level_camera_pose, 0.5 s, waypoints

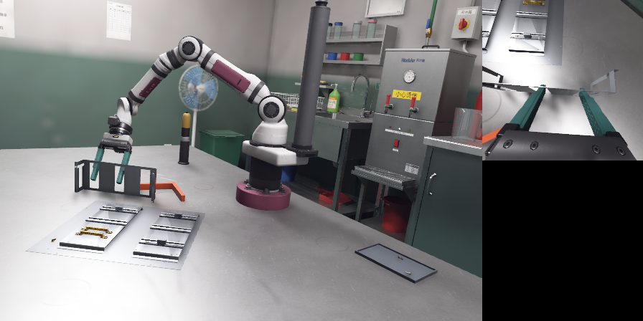R -368 332 1059, -6 83 -56, -99 0 11, 68. Camera 376, 2 22 98, 100 -10 0
R408583515494583444401500511068

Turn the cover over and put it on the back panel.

R408583515494583444401500511028
